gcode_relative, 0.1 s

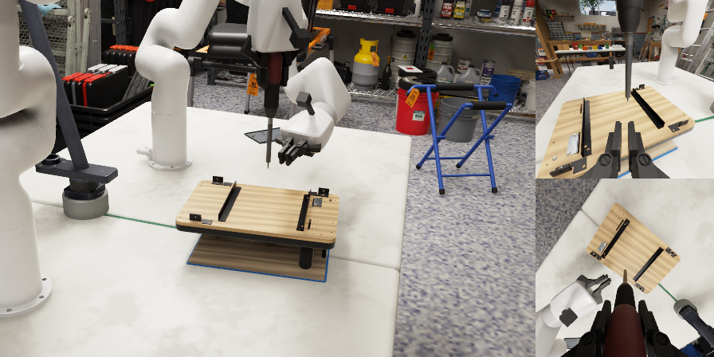R 416 26 360, 2 0 -100, -73 -69 -2, 34. L 443 105 169, -24 -94 -24, -97 24 -1, 8. Camera 670 -1010 610, -22 89 -40, 96 26 5

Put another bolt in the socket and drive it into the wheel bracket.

T1 G91 G1 X-11.8 Y3.3 Z-4.2 A0.0 B0.0 C6.4 S0.0
T2 G91 G1 X1.1 Y20.7 Z-2.6 A4.4 B-1.0 C1.0 S9.0
